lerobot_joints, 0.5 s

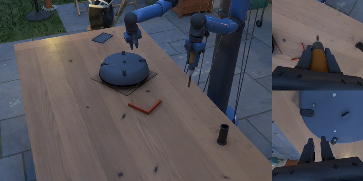R joints -12 18 74 -12 -109 110, 482 -175 942, -24 -26 -94, 96 -20 -19, 20. L joints 8 -5 120 0 -112 -6, 398 258 1022, 5 1 -100, -3 100 1, 34. Torso joints 845. Base. Camera 1343 1298 1855, -41 -70 -59, -86 51 -1
{"right_j1.pos": -12.1, "right_j2.pos": 18.0, "right_j3.pos": 74.3, "right_j4.pos": -12.3, "right_j5.pos": -109.2, "right_j6.pos": 109.7, "right_grip.pos": 21, "left_j1.pos": 8.0, "left_j2.pos": -4.7, "left_j3.pos": 119.7, "left_j4.pos": 0.2, "left_j5.pos": -111.9, "left_j6.pos": -6.2, "left_grip.pos": 36, "t1.pos": 844.7, "forward.pos": 0.0, "left.pos": 0.0, "turn_left.pos": 0.0}

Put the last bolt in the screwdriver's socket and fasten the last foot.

{"right_j1.pos": -22.2, "right_j2.pos": 25.9, "right_j3.pos": 53.5, "right_j4.pos": -17.3, "right_j5.pos": -103.5, "right_j6.pos": 143.7, "right_grip.pos": 13, "left_j1.pos": 7.9, "left_j2.pos": -4.8, "left_j3.pos": 120.0, "left_j4.pos": 0.2, "left_j5.pos": -112.1, "left_j6.pos": -6.1, "left_grip.pos": 23, "t1.pos": 844.8, "forward.pos": -0.1, "left.pos": -0.1, "turn_left.pos": 0.0}
